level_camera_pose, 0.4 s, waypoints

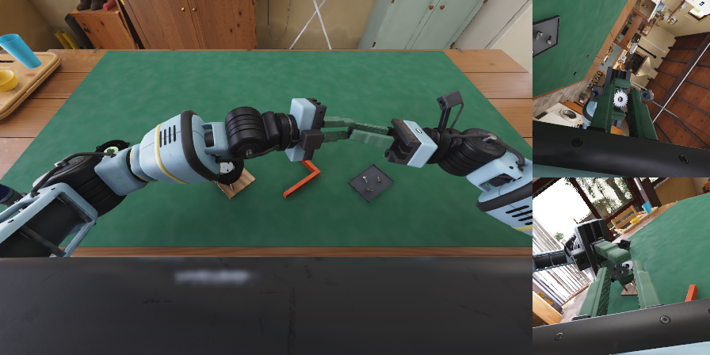R 187 288 281, -97 -1 26, 24 34 91, 29. L 164 287 289, 96 17 23, 9 -94 33, 17. Head 0 59. Camera 490, 0 86 51, 100 0 0
R547572320403499526524534591029 L541572322596517523509406533017 E500500

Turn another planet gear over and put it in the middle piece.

R547572320403499526524534591017 L541572322596517523509406533012
